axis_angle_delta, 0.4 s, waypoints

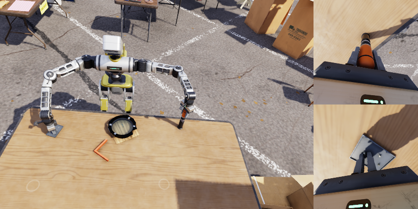R 496 -435 15, -1 3 -100, -88 -48 0, 10. L 400 575 180, 0 0 -100, -87 -50 0, 37. Base. Camera 1431 153 1396, -67 12 -73, 5 99 12

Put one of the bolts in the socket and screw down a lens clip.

right position: 0.0 0.2 0.2; rotation: 0.12 -0.42 0.90 0.2; gripper: 1.0
left position: 0.0 0.1 0.0; rotation: 0.96 0.05 -0.27 0.1; gripper: 2.7
base: 0.0 0.0 0.0
